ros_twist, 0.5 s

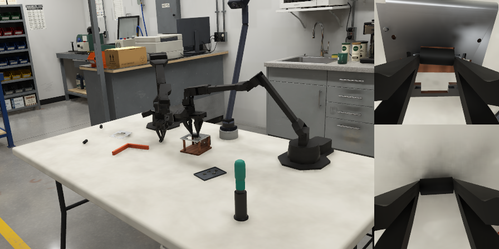R 263 -244 25, 8 -11 -99, 83 56 1, 32. L 250 -4 91, -1 9 -100, -17 98 9, 32. Camera 1430 1217 632, -65 -70 -28, -72 69 -6

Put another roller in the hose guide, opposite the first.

right_twist: {linear: {x: 0.000, y: 0.000, z: 0.000}, angular: {x: 0.00, y: 0.00, z: 0.00}}
right_gripper: {position: 0.022}
left_twist: {linear: {x: -0.001, y: 0.004, z: -0.008}, angular: {x: -0.17, y: -0.03, z: 0.00}}
left_gripper: {position: 0.022}
